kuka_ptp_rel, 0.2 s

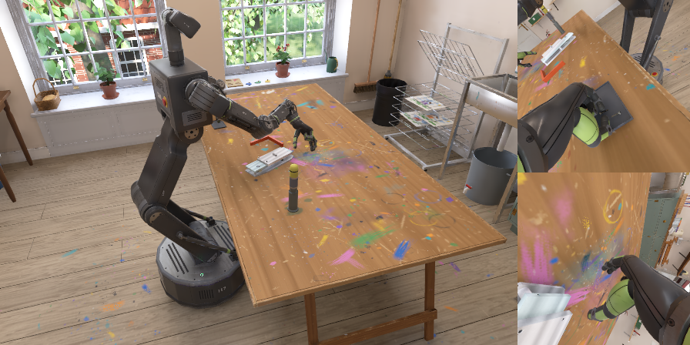R joints 49 2 -49 52 -6 -99 25, 557 -185 60, -39 -62 -68, 92 -23 -31, 86, tips 15 -4 124, 24 97 125, 7 98 125, -10 40 66, -21 39 59. L joints 47 61 -72 58 116 -83 -116, 359 441 9, -13 3 -99, 24 97 0, 4, tips 18 -34 106, 18 -61 107, 6 -44 74, -10 -40 66, -21 -39 59. Torso joints 457. Base. Camera -438 -1491 980, 41 73 -55, 86 -50 -3

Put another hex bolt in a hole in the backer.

R: GRIP(86.5)
L: PTP_REL {A1 -0.34, A2 -0.12, A3 0.30, A4 0.07, A5 0.45, A6 0.80, A7 1.22}
